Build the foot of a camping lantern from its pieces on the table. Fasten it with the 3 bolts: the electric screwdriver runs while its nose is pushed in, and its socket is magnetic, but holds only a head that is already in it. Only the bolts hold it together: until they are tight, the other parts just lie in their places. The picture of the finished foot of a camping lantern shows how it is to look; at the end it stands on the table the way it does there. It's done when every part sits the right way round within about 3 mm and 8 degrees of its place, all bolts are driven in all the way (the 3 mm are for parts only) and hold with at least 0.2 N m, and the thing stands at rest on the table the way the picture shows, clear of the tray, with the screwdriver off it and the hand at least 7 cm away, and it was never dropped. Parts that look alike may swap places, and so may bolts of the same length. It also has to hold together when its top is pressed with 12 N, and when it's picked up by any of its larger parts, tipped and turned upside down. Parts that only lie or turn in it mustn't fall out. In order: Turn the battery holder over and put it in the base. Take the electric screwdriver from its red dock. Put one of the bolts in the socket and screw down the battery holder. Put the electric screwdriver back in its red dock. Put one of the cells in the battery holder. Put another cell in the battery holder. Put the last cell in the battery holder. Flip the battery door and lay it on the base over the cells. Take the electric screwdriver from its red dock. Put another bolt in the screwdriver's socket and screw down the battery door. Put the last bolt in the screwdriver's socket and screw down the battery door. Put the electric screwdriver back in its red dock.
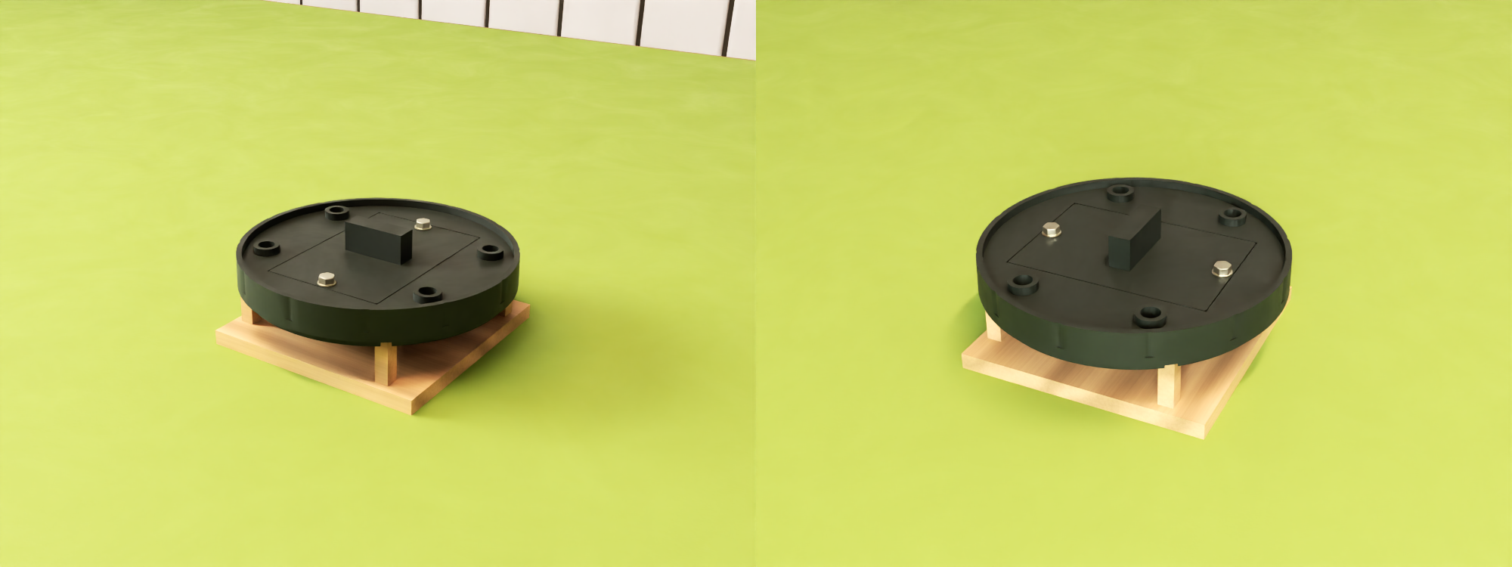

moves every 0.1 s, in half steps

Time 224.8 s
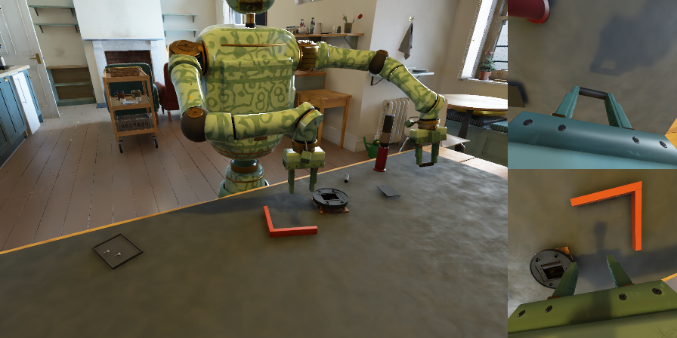C524 R529602440500600499401500488051e456551437 L654605494509598485600491505048e624521565

R401476482 L430494470510560497500
R403474478 L426498469507562495500
R403476478 L426498469507562495500
R409482481 L428498471506562497500
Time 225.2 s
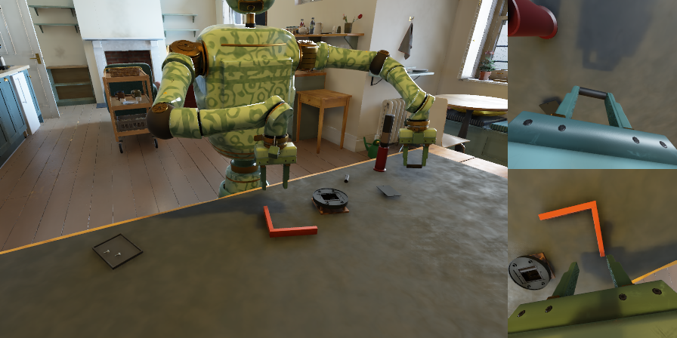C524 R508597435500600499401499488051e435546433 L639604487506599488591489459048e624522561

R424486485 L428500473506562497500e501498472
R442490489 L428502473506562497500
R463494492 L430502468506562497500
R479496496 L429502464504562500500
